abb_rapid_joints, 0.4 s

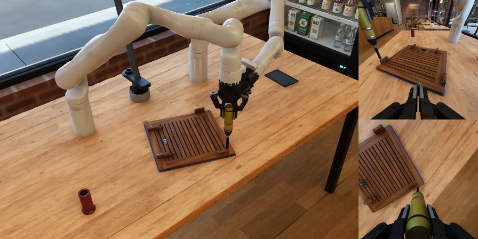R joints 28 50 -16 47 12 83 -93, 584 28 977, 0 2 -100, 80 60 1, 33. L joints -67 75 -64 118 6 37 103, 398 228 864, 0 -88 -47, -100 -1 0, 2. Camera 1337 -752 1770, -64 47 -61, 62 79 -4
T_ROB_R: MoveAbsJ [28.0,50.3,-16.1,46.8,11.5,83.3,-92.6], vmax, fine, tool0;
T_ROB_R: g_MoveTo 32.9;
T_ROB_L: MoveAbsJ [-66.5,74.7,-63.6,118.5,5.8,36.5,103.2], vmax, fine, tool0;
T_ROB_L: g_MoveTo 2.4;

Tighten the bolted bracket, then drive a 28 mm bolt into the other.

T_ROB_R: MoveAbsJ [27.9,50.3,-16.0,47.9,11.5,82.3,-92.7], vmax, fine, tool0;
T_ROB_R: g_MoveTo 23.0;
T_ROB_L: g_MoveTo 1.9;
